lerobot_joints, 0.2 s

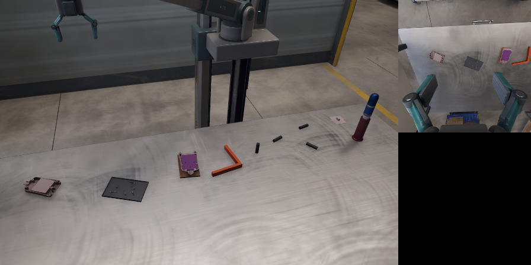R joints 57 111 265 200 0 -111 -56, 522 -725 500, 0 0 -100, 1 100 0, 96. Torso joints 670. Base. Camera 1570 -610 888, -76 21 -62, 26 97 1
{"j1.pos": 57.0, "j2.pos": 110.7, "j3.pos": 265.3, "j4.pos": 200.2, "j5.pos": -0.1, "j6.pos": -110.7, "j7.pos": -56.4, "grip.pos": 100, "t1.pos": 670.0, "forward.pos": 0.0, "left.pos": 0.0, "turn_left.pos": 0.0}

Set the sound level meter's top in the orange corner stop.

{"j1.pos": 53.3, "j2.pos": 110.4, "j3.pos": 246.8, "j4.pos": 182.6, "j5.pos": 0.0, "j6.pos": -110.4, "j7.pos": -51.1, "grip.pos": 97, "t1.pos": 670.0, "forward.pos": 0.0, "left.pos": 0.0, "turn_left.pos": 0.0}
